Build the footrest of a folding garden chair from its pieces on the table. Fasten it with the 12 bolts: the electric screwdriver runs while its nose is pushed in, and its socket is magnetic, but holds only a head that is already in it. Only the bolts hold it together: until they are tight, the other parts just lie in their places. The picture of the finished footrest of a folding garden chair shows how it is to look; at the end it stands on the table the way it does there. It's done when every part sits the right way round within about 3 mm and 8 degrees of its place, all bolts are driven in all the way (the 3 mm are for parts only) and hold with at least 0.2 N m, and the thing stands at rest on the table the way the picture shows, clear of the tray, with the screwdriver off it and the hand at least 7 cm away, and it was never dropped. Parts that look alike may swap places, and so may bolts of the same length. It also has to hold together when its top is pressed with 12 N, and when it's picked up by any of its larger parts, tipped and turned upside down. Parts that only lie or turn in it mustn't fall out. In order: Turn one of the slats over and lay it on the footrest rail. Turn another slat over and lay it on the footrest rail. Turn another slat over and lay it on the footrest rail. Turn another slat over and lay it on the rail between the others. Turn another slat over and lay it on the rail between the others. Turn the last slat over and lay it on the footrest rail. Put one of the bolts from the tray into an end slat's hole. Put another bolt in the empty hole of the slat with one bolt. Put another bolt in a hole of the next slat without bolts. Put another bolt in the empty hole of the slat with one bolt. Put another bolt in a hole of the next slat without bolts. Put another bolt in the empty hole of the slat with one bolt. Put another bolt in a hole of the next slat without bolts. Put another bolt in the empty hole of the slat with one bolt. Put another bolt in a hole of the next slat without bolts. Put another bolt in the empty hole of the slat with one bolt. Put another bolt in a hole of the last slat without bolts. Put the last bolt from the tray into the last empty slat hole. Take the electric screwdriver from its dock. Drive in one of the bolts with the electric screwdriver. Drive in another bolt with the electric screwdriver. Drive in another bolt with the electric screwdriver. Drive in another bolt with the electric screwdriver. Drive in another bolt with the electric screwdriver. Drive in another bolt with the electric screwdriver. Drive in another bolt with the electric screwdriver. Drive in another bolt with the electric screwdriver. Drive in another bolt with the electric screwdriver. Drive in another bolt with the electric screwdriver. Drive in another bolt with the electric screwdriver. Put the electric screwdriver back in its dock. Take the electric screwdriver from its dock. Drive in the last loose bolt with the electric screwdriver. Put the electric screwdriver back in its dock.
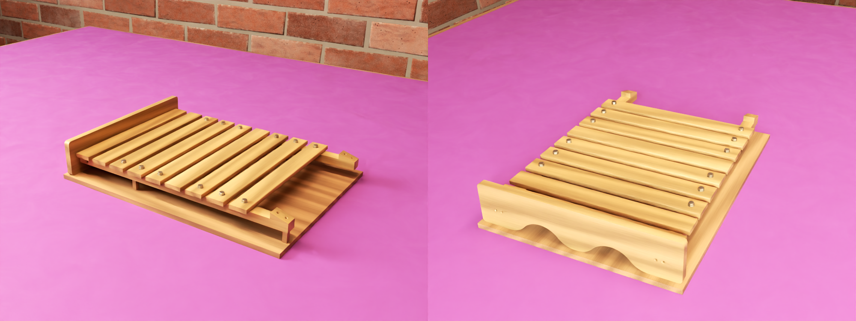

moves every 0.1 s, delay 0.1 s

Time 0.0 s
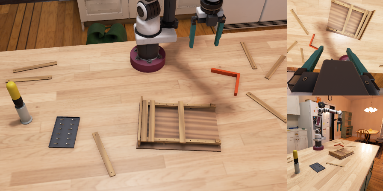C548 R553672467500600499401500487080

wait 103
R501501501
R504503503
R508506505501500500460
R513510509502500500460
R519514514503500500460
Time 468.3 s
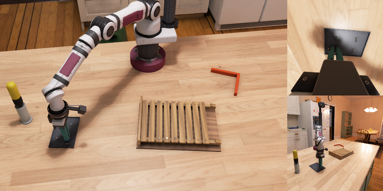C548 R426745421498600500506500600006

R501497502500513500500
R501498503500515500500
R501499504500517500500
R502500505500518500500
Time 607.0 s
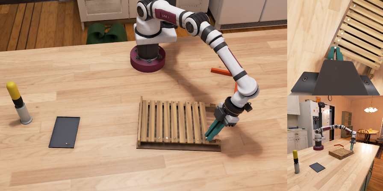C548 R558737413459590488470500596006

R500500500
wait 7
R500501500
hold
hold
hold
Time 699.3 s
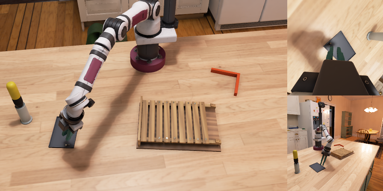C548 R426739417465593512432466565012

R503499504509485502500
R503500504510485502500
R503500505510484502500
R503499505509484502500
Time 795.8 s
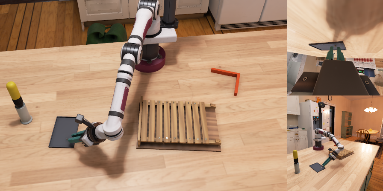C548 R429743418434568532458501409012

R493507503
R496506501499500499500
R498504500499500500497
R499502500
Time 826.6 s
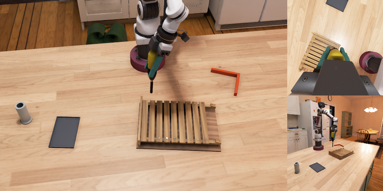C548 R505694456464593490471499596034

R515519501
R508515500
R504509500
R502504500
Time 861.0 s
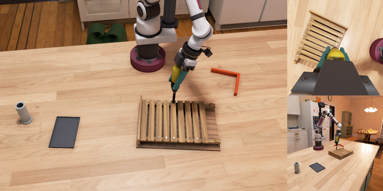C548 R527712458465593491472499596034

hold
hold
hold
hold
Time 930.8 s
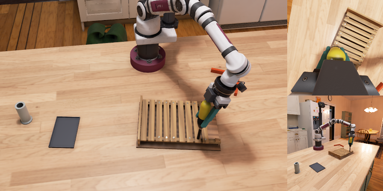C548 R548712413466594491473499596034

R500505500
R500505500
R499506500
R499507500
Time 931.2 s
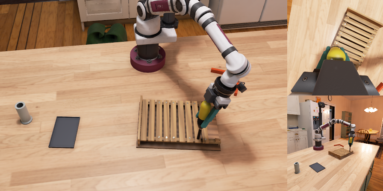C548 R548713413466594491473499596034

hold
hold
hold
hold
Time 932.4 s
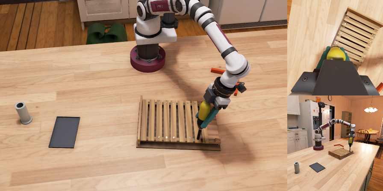C548 R548713413467594491473499596034

hold
R500505500
hold
hold
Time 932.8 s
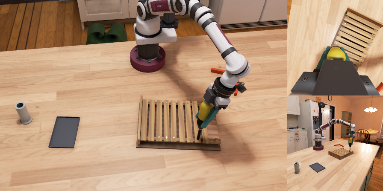C548 R548713413467594491473499596034

hold
hold
hold
hold
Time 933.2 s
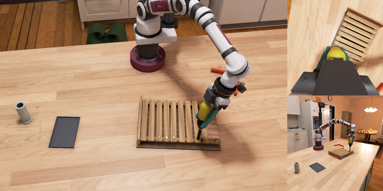C548 R548713413466594491473499596034

R500505500
hold
hold
hold
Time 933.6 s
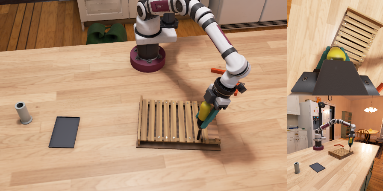C548 R548713413466594491473499596034

hold
hold
hold
hold
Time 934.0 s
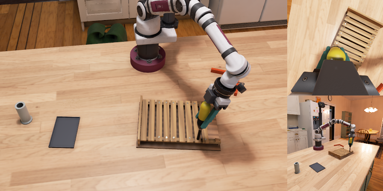C548 R548714413466594491472499596034

hold
hold
hold
hold
hold
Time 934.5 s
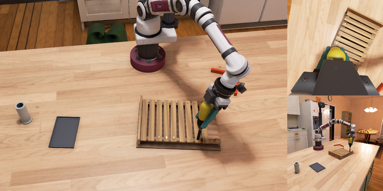C548 R548714413466594491473499596034

hold
hold
hold
R500502500
R500500500
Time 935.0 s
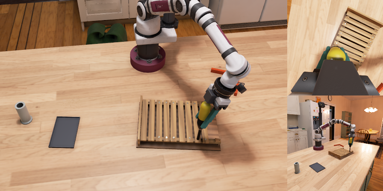C548 R548714413466594491473499596034

R500499502498500499500
R499499504496500499500
R498500507493500498500
R497500509491500497500
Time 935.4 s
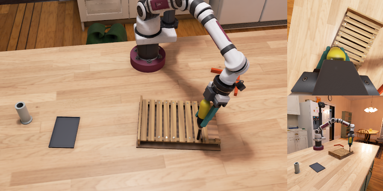C548 R548713414467594486472504596034

R497500511490500497500
R497501511490501497500
R497502511491501497500
R497502511491501497500
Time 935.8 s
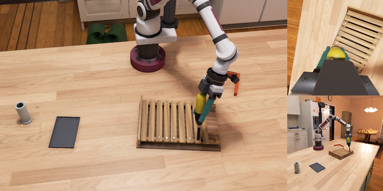C548 R546713418472591470473523593034

R496502511491500497500
R497502510492500498500
R498502508495501498500
R498501506496501499500
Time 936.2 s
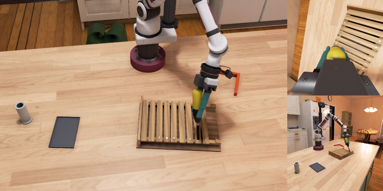C548 R545714422476587456474538589034

R499499503498500499500
R500496500
R501493498502500501500
R501492497504500501500
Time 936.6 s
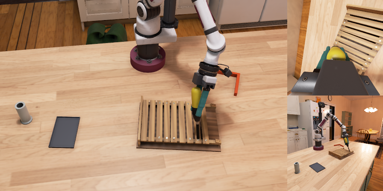C548 R545713423477586454475540588034

R500492498504500501500
R500491499503500501500
R499489498505500502500
R498488496509500503500
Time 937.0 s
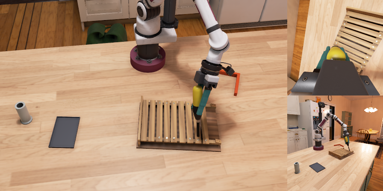C548 R545710422475588460474534590034

R497490491512500503500
R496492486514500504500
R495494485513500504500
R495495486511499504500
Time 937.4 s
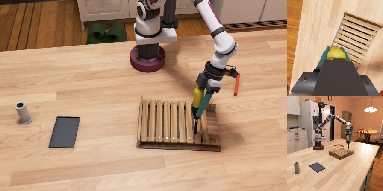C548 R543706418470593478473514595034

R496496488509499503500
R497497490507500502500
R498497491504500501500
R499497493
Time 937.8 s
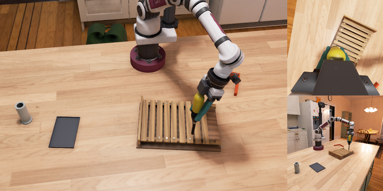C548 R542705414467594491473500596034

R499498496
hold
hold
hold
hold
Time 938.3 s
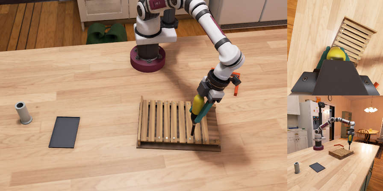C548 R541704412467594491472500596034

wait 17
R500501502499500500500
R499505504497500500500
R498508505496500499500
R497509507495500498500
R497509507495500499500
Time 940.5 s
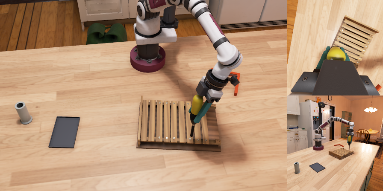C548 R541707413467594487472504596034

R499507505497500499500
R500505503498500499500
R500503501
R500503500
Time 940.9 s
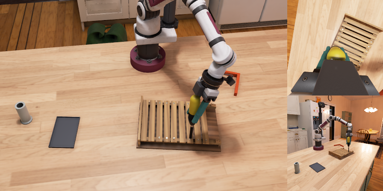C548 R540710415469593481472510596034

R500504500
R500504500
R500504500
hold
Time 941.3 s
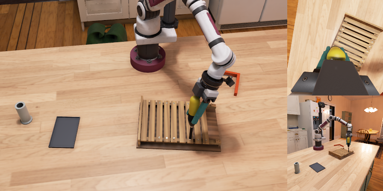C548 R540711415469593481472510596034

hold
R501502498502500500500
R501501496504500501500
R501502495505500501500
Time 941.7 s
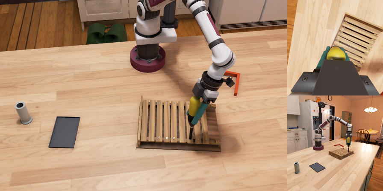C548 R540712415469593482472509596034

R502502494506500502500
R502502495505500502500
R501504497
hold
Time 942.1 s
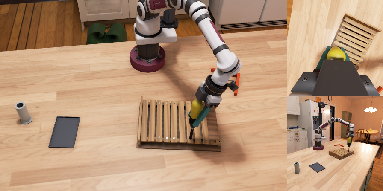C548 R541712413466594490473500596034

R500503499
hold
R499503500
hold
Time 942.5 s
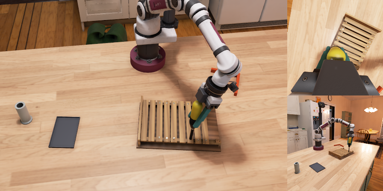C548 R541712413466594491472500596034

R500503500
R500504500500500500500
hold
hold
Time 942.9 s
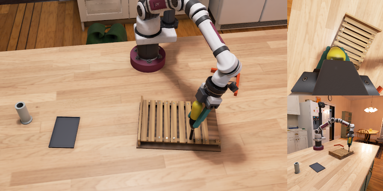C548 R541712413466594491472500596034

R500504500
R500505500
R500506500
hold
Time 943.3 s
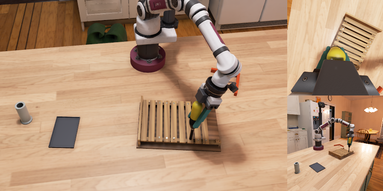C548 R541713413466594491472500596034

R499506500
hold
hold
R500506500
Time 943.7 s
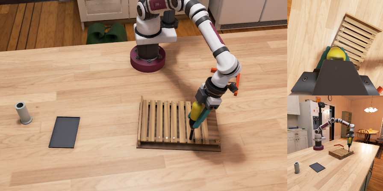C548 R541713413467594491472500596034

hold
hold
hold
hold
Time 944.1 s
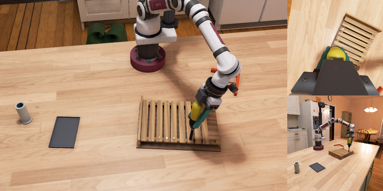C548 R541713413466594491472500596034

hold
hold
hold
hold
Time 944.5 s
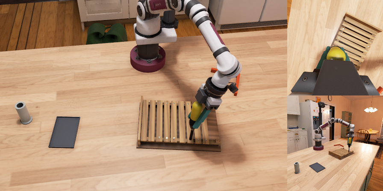C548 R541713413466594491472500596034

R499506500
hold
hold
hold
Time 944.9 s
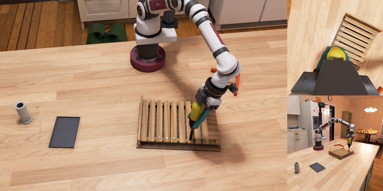C548 R541713413467594491472500596034

hold
hold
R500505500
hold
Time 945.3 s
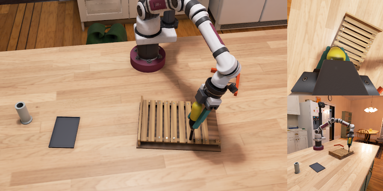C548 R541713413467594491472500596034

hold
hold
hold
hold
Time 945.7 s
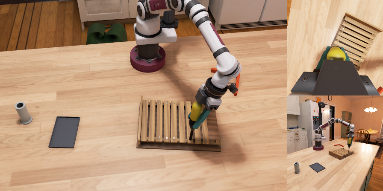C548 R541714413466594491472500596034

hold
hold
hold
hold
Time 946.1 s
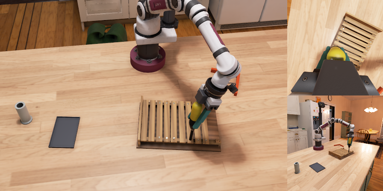C548 R541714413466594491472500596034

hold
hold
hold
hold
